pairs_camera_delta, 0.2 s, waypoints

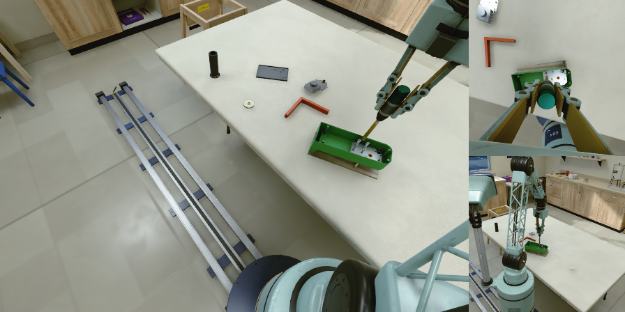R 423 -139 591, -1 54 84, 74 57 -36, 33. Base. Head 2 57. Camera 664, 0 -55 -84

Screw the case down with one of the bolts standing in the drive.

position x=-1 y=+12 z=+20 rotation rx=+0.0 ry=+0.1 rz=-0.5 grip=-33 | base forward=+0 left=+0 turn_left=+0.0
